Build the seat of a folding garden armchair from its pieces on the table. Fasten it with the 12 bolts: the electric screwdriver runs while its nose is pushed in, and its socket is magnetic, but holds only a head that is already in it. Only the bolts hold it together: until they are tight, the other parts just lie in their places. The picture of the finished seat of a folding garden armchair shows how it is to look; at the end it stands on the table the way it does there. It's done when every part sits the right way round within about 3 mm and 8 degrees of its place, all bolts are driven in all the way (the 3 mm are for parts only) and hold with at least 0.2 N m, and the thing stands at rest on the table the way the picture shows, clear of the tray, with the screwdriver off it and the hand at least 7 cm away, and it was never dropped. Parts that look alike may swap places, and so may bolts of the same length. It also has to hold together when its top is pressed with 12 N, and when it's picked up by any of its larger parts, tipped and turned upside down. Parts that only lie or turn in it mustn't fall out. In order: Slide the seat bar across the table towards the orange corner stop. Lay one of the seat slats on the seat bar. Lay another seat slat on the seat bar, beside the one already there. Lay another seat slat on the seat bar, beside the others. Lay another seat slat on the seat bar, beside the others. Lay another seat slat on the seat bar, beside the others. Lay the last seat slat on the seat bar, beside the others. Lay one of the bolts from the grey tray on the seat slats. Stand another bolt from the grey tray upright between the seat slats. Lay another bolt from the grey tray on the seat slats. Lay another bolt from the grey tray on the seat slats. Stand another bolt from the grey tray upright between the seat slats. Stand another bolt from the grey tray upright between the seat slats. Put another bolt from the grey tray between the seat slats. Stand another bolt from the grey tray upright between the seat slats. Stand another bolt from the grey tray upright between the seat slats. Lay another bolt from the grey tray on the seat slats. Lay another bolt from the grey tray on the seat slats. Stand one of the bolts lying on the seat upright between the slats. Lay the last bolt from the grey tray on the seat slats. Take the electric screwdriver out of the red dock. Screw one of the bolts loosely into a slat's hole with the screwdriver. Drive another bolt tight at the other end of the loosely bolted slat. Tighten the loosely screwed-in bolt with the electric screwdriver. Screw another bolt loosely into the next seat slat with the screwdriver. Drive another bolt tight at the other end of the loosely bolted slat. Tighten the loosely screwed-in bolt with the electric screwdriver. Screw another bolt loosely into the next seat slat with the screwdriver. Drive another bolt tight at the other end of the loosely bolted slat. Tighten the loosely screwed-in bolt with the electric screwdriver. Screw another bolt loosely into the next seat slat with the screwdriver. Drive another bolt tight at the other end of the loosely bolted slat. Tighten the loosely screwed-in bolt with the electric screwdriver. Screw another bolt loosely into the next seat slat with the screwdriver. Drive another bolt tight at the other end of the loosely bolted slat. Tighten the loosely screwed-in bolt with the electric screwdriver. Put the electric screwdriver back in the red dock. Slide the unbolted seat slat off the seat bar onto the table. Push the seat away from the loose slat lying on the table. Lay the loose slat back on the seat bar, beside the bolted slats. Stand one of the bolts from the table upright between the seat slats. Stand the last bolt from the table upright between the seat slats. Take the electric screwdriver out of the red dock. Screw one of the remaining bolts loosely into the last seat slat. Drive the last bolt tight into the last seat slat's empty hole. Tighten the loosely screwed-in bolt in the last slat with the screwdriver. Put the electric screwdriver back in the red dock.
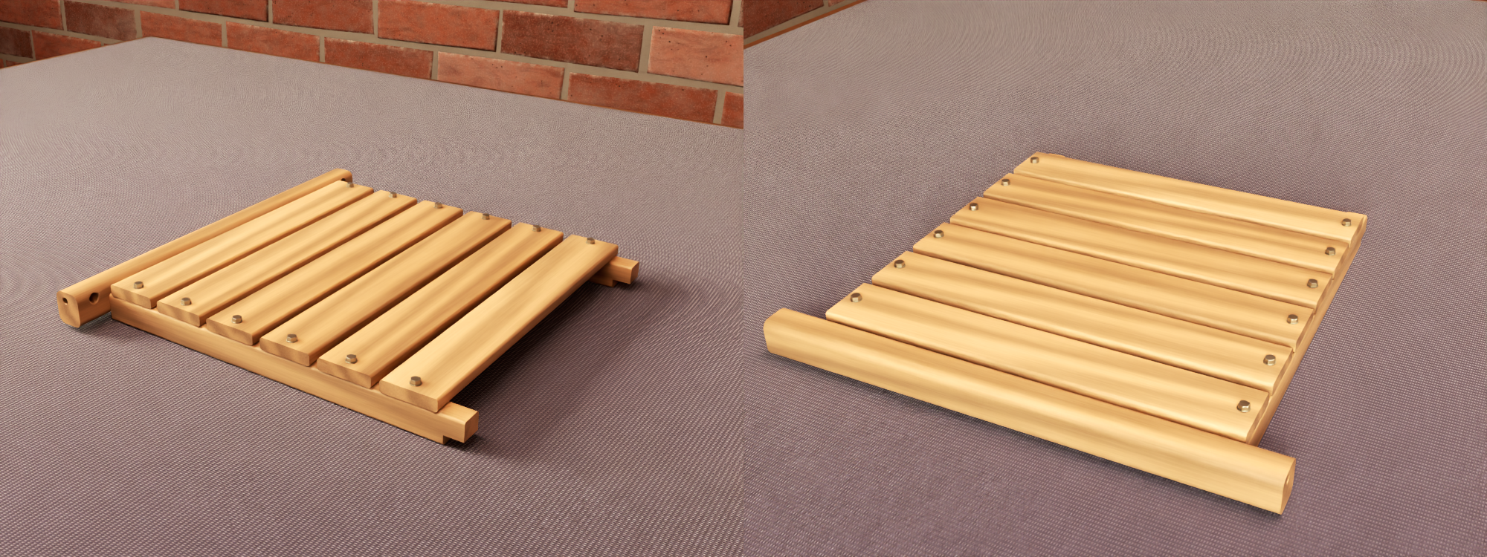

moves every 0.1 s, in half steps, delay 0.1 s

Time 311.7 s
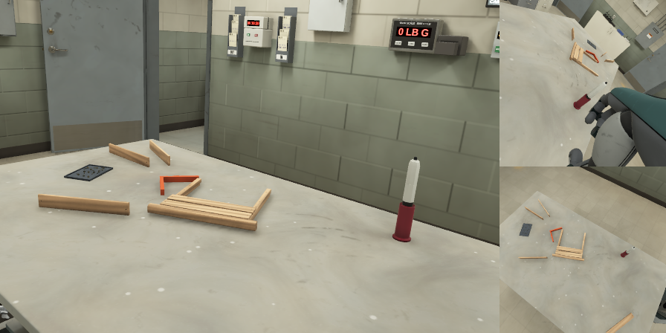C517 R673554451500600500419500559027t516518607i516576607m506544574e768482386

R504500502500502500500 B427498502
R506500504 B425498502
R504500504 B423498500
R504500504 B422498499
